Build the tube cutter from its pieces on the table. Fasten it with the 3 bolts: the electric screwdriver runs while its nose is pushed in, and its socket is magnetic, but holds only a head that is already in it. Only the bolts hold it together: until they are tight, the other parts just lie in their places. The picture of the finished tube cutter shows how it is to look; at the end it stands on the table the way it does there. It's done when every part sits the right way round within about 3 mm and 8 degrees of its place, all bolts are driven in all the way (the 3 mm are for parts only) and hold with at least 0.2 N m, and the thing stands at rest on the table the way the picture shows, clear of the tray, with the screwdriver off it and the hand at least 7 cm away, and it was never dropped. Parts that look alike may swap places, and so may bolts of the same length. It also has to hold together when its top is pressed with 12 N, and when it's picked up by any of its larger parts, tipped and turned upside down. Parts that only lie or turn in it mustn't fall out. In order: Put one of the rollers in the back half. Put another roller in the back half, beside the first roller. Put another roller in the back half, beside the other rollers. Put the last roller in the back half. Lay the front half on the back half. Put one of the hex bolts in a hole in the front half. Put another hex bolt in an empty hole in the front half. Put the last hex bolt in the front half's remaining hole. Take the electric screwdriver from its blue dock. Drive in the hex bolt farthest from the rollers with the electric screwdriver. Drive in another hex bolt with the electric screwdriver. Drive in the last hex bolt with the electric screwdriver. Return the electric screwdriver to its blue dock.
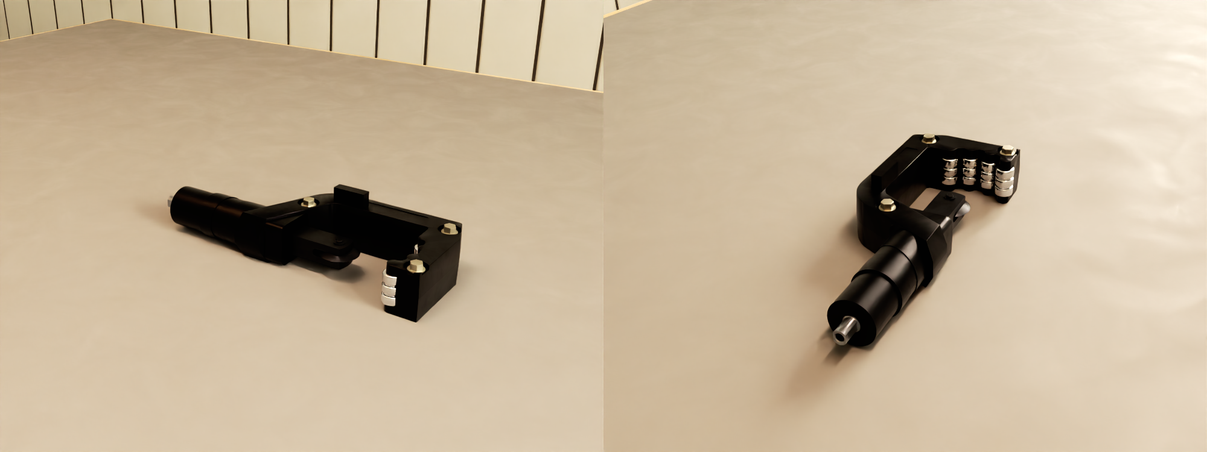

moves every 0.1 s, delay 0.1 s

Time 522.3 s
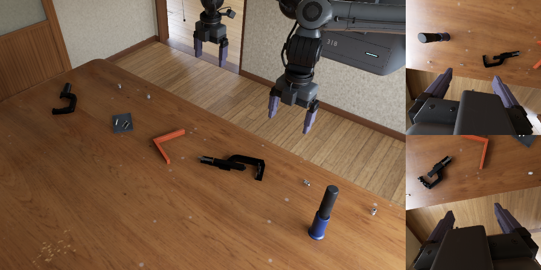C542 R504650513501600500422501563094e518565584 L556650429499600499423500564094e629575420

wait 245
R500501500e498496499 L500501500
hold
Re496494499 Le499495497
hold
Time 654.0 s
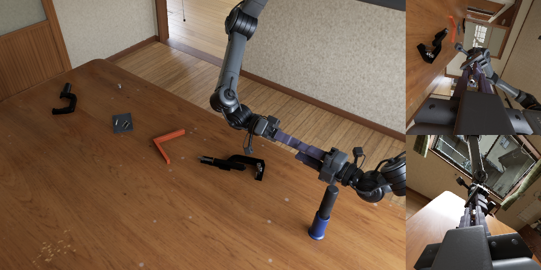C542 R571679436578501437456429445013e531628537 L569679432422500562500400500027e676618406

L515500486
L518500484
L517500486
L513500490
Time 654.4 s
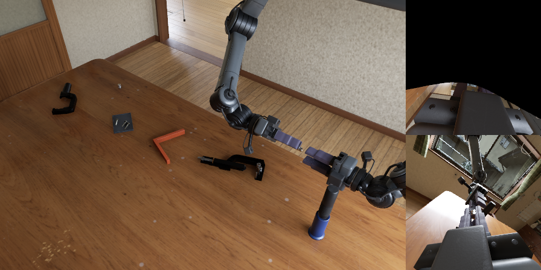C542 R571679436578501437456429445013e531628537 L575679426422500562500400501027e680616404

L507500495
L503500498
hold
hold
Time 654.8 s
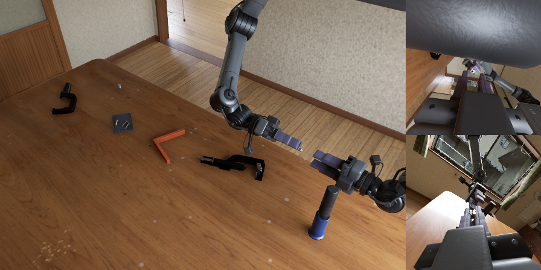C542 R570679436578501437456429445013e531628537 L578679424422500562500400500027e681615403

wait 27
R500500500501500500500
R498502500506502499500
R496505500512504498500
R494509501520507497500
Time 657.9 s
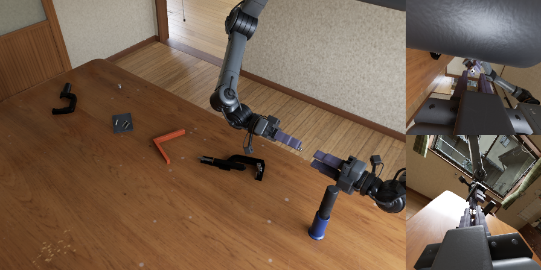C542 R570679436576504436454434441013e532628540 L578679424422500562500400501027e681615403

R491512501527510497500
R490513502531512496500
R489513502532512495500
R490513503532512495500
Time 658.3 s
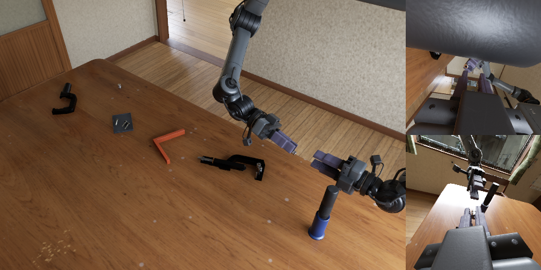C542 R566684437567528431441465428013e537629549 L578679424422500562500400500027e681615403

R490513504532511496500e505502503
R490513505532511496500
R490513505532512495500
R490513506532512495500
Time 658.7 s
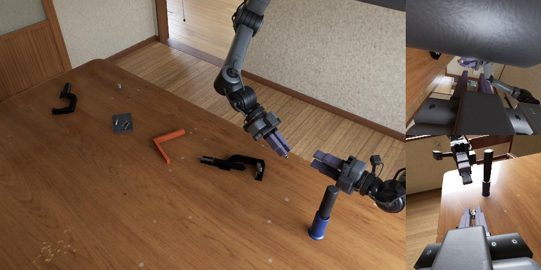C542 R562690439558556441427504432013e538630548 L578679424422500562500400501027e681615403

R490512506531513496500
R489511504527519499500
R488511503523525503500
R489512504520527505500
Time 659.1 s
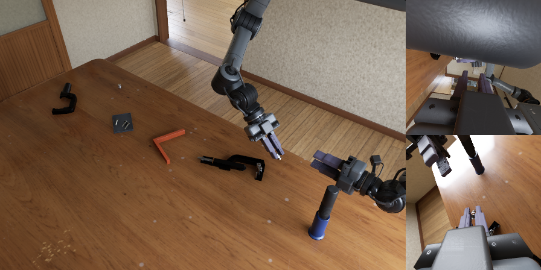C542 R557695441547576456413532461013e538631544 L578679424422500562500400501027e681615403

R488511504519528506500
R488511505520528506500
R489511505520528506500
R489510505520528506500
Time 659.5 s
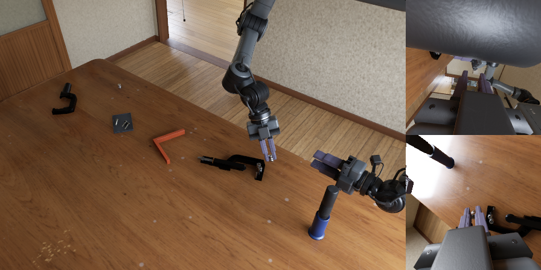C542 R552700443523591466405528510013e544633542 L578679424422500562500400500027e681615403

R490509506520528506500
R491509506519528506500e526507474
R493509506519526506500 Le500498498
R494514505515519504500
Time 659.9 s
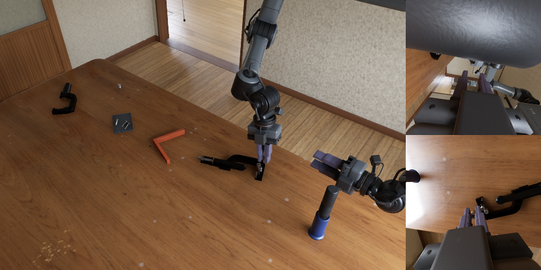C542 R547704446505599489417510555013e554636531 L578679424422500562500400501027e681615403

R492520502508511503500
R493520502503505501500
R497515501
R500509500500500500500 L500500500
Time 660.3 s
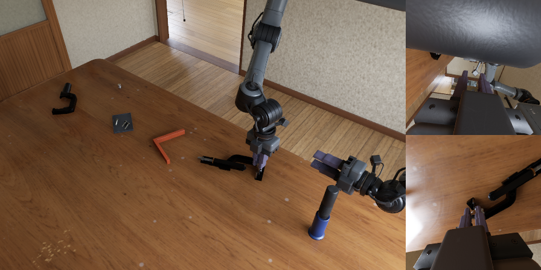C542 R545712447501600500427501568013e551635528 L578679424422500562500400500027e681615403

hold
hold
hold
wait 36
R501502501500500499500
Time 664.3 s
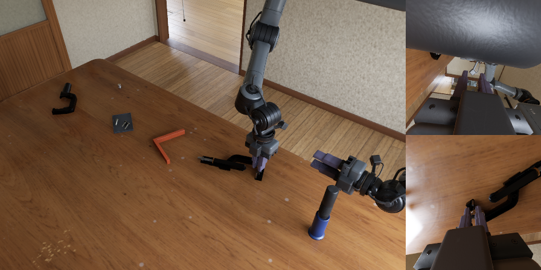C542 R545714447501600500426501568013e550634528 L578679424422500562500400501027e681615403

R502504501501500499500
R502504501501500499500
R501503500
R501503500
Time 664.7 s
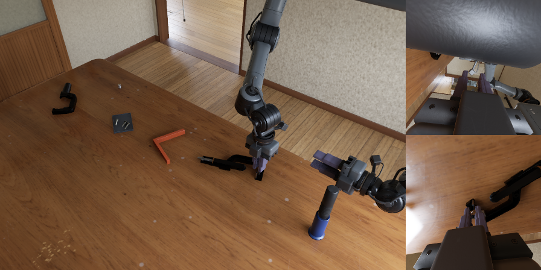C542 R545715447502600501426501568013e550634527 L578679424422500562500400501027e681615403

hold
R500502500
R500503500
R500504500
R500500500
